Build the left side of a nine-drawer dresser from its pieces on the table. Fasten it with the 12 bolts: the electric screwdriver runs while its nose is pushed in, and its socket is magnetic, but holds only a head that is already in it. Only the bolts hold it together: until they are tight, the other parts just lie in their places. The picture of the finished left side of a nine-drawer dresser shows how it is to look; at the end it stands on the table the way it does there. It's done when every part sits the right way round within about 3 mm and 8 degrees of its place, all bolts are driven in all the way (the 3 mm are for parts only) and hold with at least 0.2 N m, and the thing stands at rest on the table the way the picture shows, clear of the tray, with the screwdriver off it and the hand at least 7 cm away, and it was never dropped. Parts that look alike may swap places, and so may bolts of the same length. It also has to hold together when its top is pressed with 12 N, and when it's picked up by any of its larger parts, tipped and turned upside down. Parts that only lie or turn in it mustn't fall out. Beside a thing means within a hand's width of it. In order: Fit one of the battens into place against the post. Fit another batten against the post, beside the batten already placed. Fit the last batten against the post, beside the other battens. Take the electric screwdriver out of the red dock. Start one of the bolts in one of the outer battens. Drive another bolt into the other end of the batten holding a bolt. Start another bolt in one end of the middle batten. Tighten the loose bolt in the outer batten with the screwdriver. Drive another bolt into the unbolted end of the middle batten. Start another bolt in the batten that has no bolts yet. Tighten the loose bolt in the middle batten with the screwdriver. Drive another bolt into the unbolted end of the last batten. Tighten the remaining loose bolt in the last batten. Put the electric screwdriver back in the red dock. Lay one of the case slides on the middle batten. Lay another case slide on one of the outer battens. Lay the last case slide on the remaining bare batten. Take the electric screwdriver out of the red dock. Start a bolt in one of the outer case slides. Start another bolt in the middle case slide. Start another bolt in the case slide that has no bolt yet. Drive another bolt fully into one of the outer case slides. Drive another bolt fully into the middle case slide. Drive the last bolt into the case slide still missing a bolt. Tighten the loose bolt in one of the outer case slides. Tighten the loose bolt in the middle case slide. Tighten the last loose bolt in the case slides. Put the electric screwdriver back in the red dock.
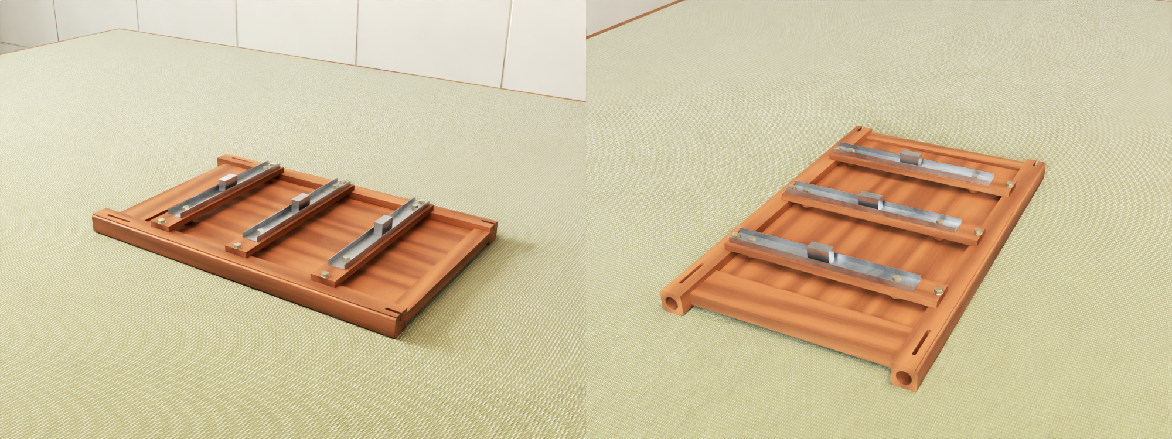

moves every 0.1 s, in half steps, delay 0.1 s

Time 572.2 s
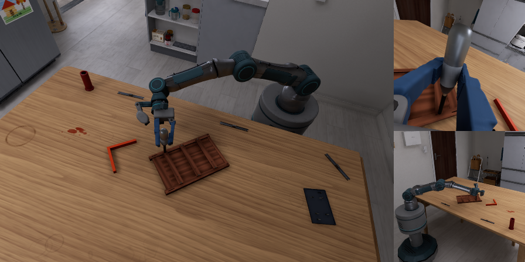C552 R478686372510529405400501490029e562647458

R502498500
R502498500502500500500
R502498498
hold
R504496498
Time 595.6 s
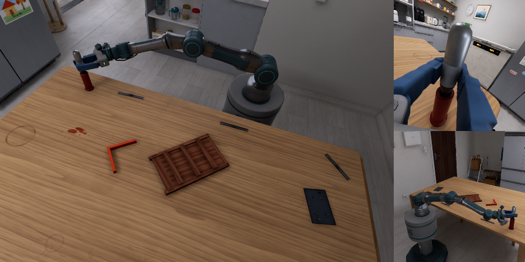C552 R359685488411510455455501589029e509654509

R505510503
R506510501
R507506499
R504502500
R506500501
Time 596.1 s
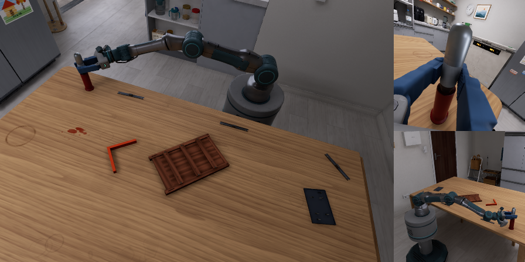C552 R359688488411510455455501589029e509656509

hold
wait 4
R506498501500500500533
hold
hold
hold
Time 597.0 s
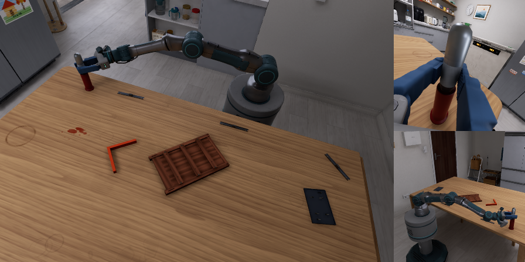C552 R359689488411509455455501589035e509656509

hold
hold
R506496501
R507496504
R514496509
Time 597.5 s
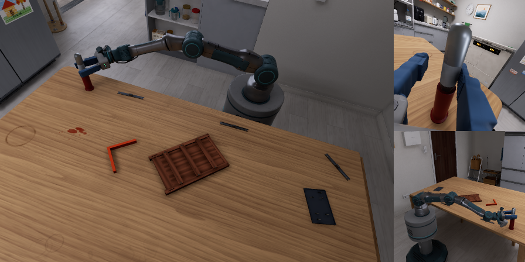C552 R360689489411510455455501589062e509656509

R524494519
R539492526
R550490533
R558488537500498500500
R558490537
